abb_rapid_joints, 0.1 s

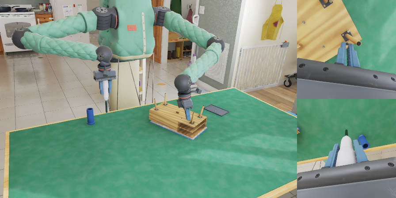R joints 66 74 -75 123 -101 87 50, 609 -402 231, 0 0 -100, -1 -100 0, 35. L joints 76 16 -94 78 68 -87 134, 870 -23 114, 10 20 -98, 94 -35 3, 6. Torso joints 763. Base. Camera 1829 -773 766, -81 42 -42, 45 89 2
T_ROB_R: MoveAbsJ [65.6,73.5,-75.2,123.4,-100.9,86.7,49.7], vmax, fine, tool0;
T_ROB_R: g_MoveTo 34.6;
T_ROB_L: MoveAbsJ [76.3,16.4,-94.2,77.9,67.9,-86.6,134.2], vmax, fine, tool0;
T_ROB_L: g_MoveTo 6.0;
Set_torso [763.3];
Set_base [0.0,0.0,0.0];

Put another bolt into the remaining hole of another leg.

T_ROB_R: g_MoveTo 0.2;
T_ROB_L: MoveAbsJ [76.3,16.2,-95.2,77.4,68.0,-85.7,134.1], vmax, fine, tool0;
T_ROB_L: g_MoveTo 0.5;
